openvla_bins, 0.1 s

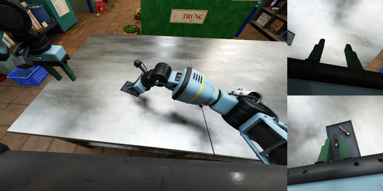R -65 -48 544, -63 16 76, 44 -73 52, 19. L -316 -74 404, 0 57 82, -100 -3 2, 49. Base. Camera 459, 0 -58 -82

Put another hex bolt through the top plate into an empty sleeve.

128 131 131 128 127 127 44 128 128 128 128 128 128 115 128 128 128
